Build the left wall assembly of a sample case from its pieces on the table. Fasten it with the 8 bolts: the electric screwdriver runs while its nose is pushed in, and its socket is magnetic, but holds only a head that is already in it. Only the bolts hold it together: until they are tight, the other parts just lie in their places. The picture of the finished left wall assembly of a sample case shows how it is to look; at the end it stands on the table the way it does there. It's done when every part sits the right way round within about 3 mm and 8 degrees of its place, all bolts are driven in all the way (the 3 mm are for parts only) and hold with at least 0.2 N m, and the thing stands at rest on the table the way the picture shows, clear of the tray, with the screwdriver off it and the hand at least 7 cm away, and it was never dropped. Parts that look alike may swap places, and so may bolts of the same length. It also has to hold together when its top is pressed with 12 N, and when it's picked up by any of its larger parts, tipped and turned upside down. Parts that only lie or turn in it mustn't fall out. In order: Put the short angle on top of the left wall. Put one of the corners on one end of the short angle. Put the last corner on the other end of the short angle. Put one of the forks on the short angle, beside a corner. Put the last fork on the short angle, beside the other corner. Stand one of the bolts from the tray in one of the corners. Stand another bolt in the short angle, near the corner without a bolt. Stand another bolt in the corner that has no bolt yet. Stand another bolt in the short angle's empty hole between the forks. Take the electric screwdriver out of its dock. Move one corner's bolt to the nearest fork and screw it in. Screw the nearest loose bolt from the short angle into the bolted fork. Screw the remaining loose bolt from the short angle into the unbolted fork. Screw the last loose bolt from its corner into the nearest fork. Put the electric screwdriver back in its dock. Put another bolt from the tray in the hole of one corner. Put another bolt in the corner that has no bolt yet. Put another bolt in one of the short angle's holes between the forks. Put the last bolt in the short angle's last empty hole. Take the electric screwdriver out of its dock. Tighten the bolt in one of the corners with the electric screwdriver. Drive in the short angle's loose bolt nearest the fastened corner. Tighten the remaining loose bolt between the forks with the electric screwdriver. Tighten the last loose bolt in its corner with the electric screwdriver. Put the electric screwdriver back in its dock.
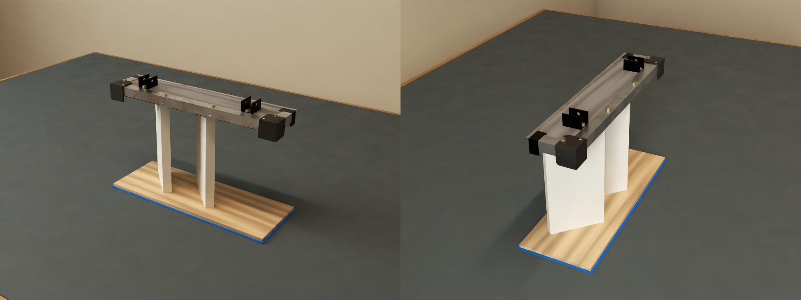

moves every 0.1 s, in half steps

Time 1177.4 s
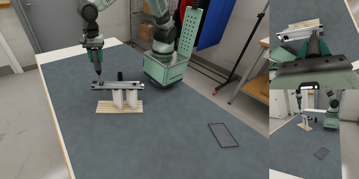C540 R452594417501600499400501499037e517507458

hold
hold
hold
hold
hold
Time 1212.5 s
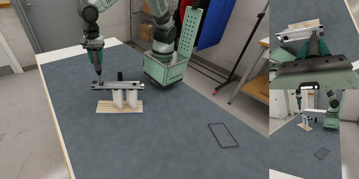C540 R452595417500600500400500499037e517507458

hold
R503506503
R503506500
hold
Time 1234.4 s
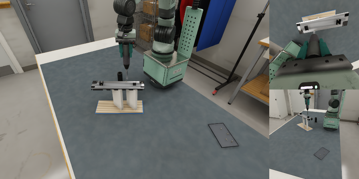C540 R490591425500600500400500499037e540494478

R507514505
R504512502
R500508500
R500506500
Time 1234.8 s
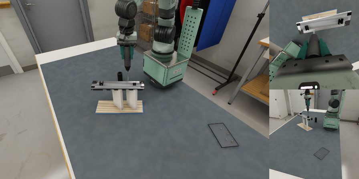C540 R491594426500600500400500499037e540495478

R497502500
R496500498
R494498497
R494498497
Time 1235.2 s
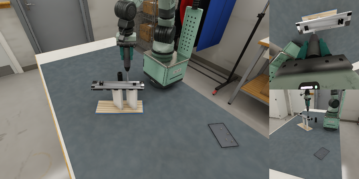C540 R491595426500600500400500499037e539495477

R494496497
R496496496
R497498497
hold
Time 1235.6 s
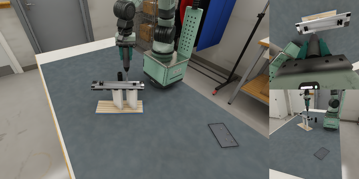C540 R490594425500600500400500499037e539495476

hold
hold
hold
R500496500
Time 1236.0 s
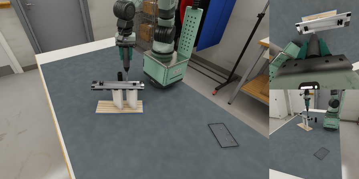C540 R490594425500600501400500499037e539495476

R500494500
R501490501
R500488500
R494490497
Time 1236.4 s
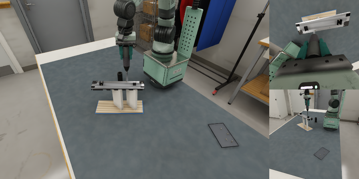C540 R490593425500600500400500499037e539495477

R490496495
R490500495
R493500495
R497500497
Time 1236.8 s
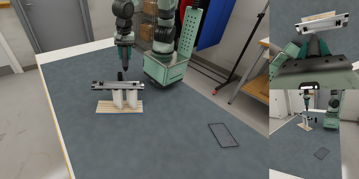C540 R488593424500600500400500499037e538495476

R499500499
hold
hold
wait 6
R500500500
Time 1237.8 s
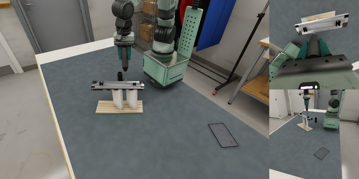C540 R488593424500600500400500499037e538495475

hold
R500500500
R500500500
R501500501
R503500503499500499500
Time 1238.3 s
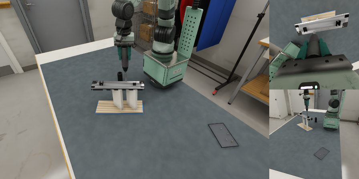C540 R488594424500600501400500499037e538495475

R503498500
R500498497
R500498494
R499498496
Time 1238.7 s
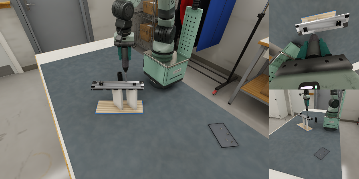C540 R488594424500600500400500499037e538495475

R497498497
hold
R496498501
hold
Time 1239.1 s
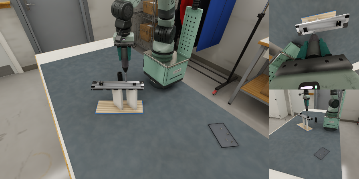C540 R488594424501600500400501499037e538496474

R497500503
R498500504
R500500506
R501498504
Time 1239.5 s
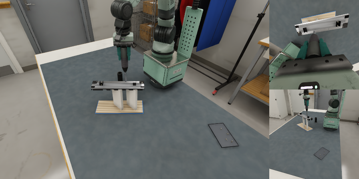C540 R487594424501600499400501499037e538495475

R503498503
R504500502
R504498499
hold
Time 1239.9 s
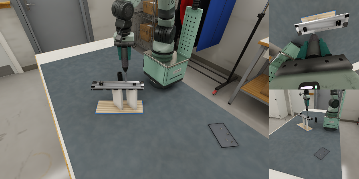C540 R488594424500600500400500499037e538495475

R500498497
R499500499
R499500499
hold
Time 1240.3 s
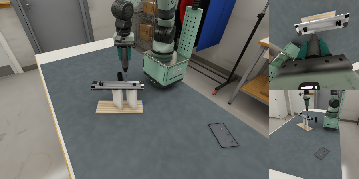C540 R488594424500600500400500499037e538495475

hold
hold
hold
hold
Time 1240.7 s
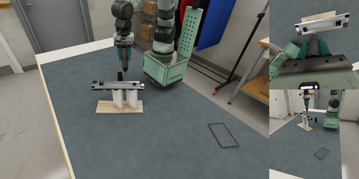C540 R488594424500600500400500499037e538495475

hold
hold
hold
hold
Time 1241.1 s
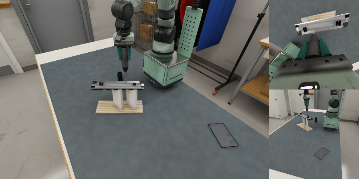C540 R488594424500600500400500499037e538495475

hold
hold
hold
hold
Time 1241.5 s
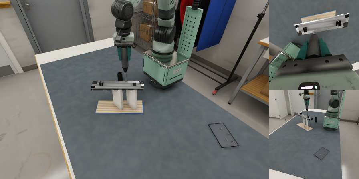C540 R488594424500600500400500499037e538495475

hold
hold
hold
hold
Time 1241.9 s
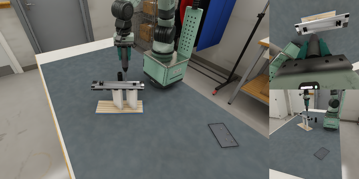C540 R488594424500600500400500499037e538495475

hold
hold
hold
hold
hold
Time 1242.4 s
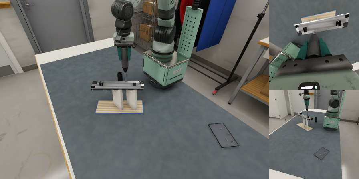C540 R488594424500600500400500499037e538495475

hold
hold
hold
hold
